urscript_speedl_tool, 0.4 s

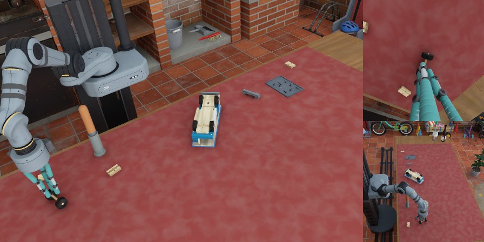R -556 847 737, 4 100 -3, 35 -4 -94, 20. Base. Camera 906, -8 63 77, 99 13 0

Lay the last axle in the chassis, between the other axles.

speedl(in_tool([0.007, 0.012, 0.059, 0.05, -0.04, 0.02]), a=5)
rq_move(215)
set_base([0.000, 0.000, 0.000])
